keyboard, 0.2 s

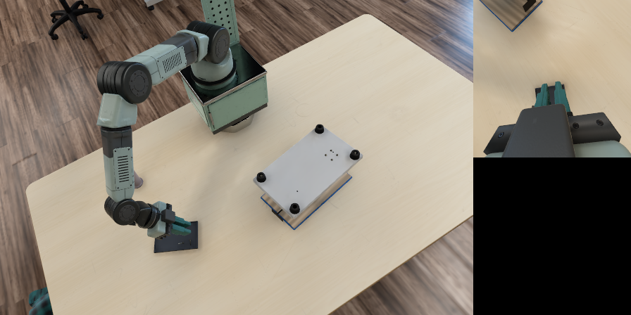R -289 973 400, 54 84 5, 8 1 -100, 14. Camera 1084, -11 83 55, 99 13 0

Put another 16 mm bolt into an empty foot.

> a16 f34 s6 k1 j7
